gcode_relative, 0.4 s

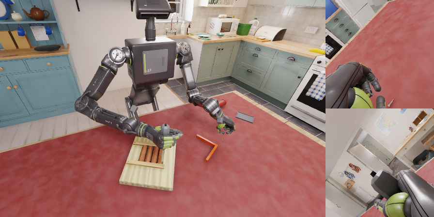R 579 -104 244, 25 97 4, 96 -25 8, 0, tips 15 51 122, 16 61 124, 6 43 78, -10 38 74, -22 36 71. L 539 248 53, 8 5 -100, -39 -92 -7, 1, tips 17 -35 106, 19 -59 107, 6 -43 74, -10 -40 66, -21 -39 60. Base. Camera 946 -368 681, -72 37 -58, 43 90 3

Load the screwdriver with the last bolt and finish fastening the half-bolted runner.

T1 G91 G1 X0.0 Y0.0 Z0.0 A0.0 B0.0 C0.0 S0.4
T2 G91 G1 X2.3 Y0.0 Z-0.5 A1.8 B-2.1 C-15.7 S1.3
